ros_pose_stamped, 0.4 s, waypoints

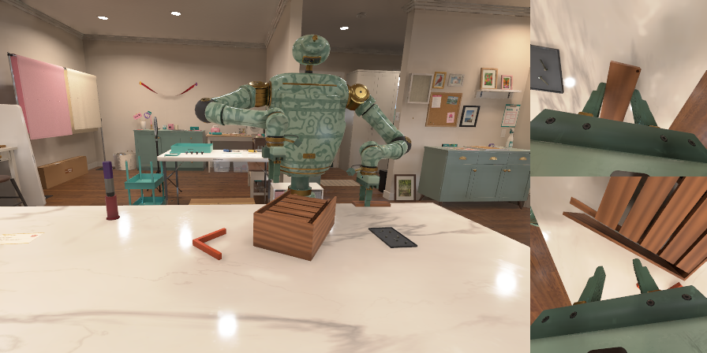R 399 -200 188, 0 0 -100, 98 17 0, 48. L 338 198 70, -1 -1 -100, -100 4 1, 43. Base. Camera 1358 -336 417, -97 11 -23, 10 99 2
right_pose: {position: {x: 0.3992, y: -0.1997, z: 0.1877}, orientation: {x: 0.642, y: 0.766, z: -0.002, w: 0.001}}
right_gripper: {position: 0.0477}
left_pose: {position: {x: 0.3377, y: 0.1980, z: 0.0699}, orientation: {x: 0.694, y: -0.720, z: -0.001, w: 0.006}}
left_gripper: {position: 0.0427}
base: {forward: 0.0000, left: 0.0000, turn_left: 0.000}

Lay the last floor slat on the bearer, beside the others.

right_pose: {position: {x: 0.3993, y: -0.1970, z: 0.1892}, orientation: {x: 0.637, y: 0.771, z: 0.012, w: -0.008}}
left_pose: {position: {x: 0.3370, y: 0.1969, z: 0.0740}, orientation: {x: 0.693, y: -0.721, z: 0.001, w: 0.007}}
left_gripper: {position: 0.0327}
base: {forward: -0.0001, left: 0.0002, turn_left: 0.001}
